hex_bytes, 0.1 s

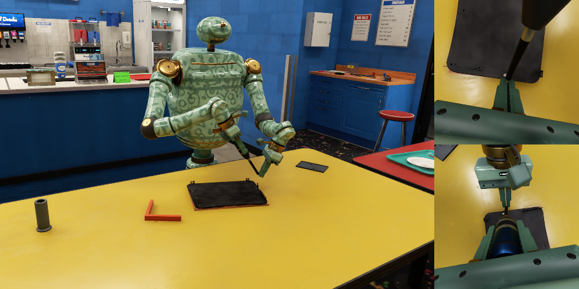R 122 467 1419, 53 84 6, 25 -8 -96, 36. L 212 578 1431, -40 92 -3, -12 -2 99, 2. Base. Camera 661, 1 30 95, 100 -3 0

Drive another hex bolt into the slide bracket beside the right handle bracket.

800800800800800800FFE8007FD80F7F58147FCDBC800800800
